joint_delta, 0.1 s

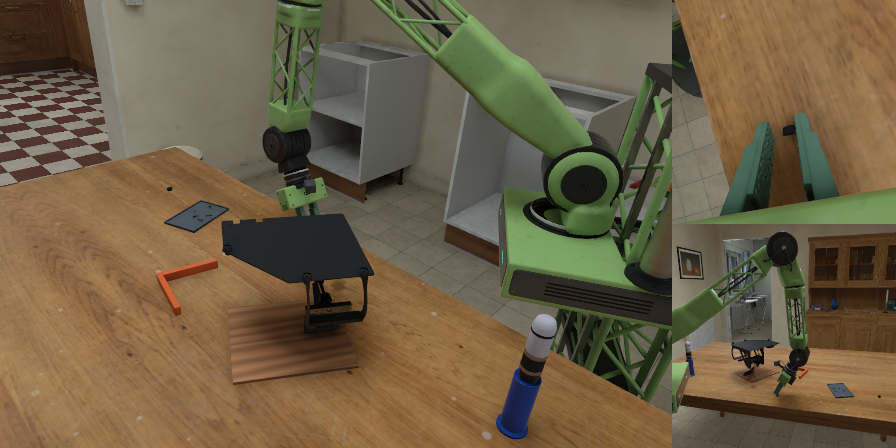R joints 3 49 125 26 34 8, 603 35 23, -41 27 -87, 59 81 -3, 22. Torso joints 651. Base. Camera 311 1041 643, 21 -85 -48, -96 -26 5

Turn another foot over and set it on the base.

R478483535484395521500
